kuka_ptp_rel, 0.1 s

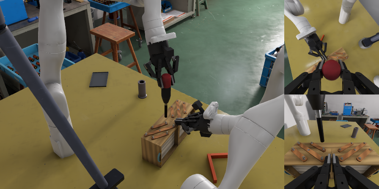R joints -10 50 -16 121 -76 58 -13, 388 -31 143, -13 92 -36, 99 14 0, 4. L joints 25 13 -1 94 -31 75 -82, 355 22 338, -20 -46 -87, -91 41 0, 35. Camera -348 -544 945, 57 56 -60, 68 -73 -4

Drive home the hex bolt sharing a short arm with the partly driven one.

R: GRIP(6.0)
L: PTP_REL {A1 -0.01, A2 0.11, A3 -0.04, A4 0.38, A5 -0.06, A6 -0.43, A7 0.24}
L: GRIP(20.5)
